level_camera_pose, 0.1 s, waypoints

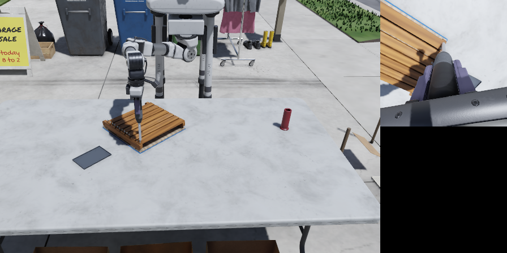R -209 731 1260, -1 100 0, 2 0 -100, 34. Base. Camera 1727, 1 54 84, 100 -2 0
R448683565499600500502500400034 B500500500

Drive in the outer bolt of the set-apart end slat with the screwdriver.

R448683565500600500502500400020
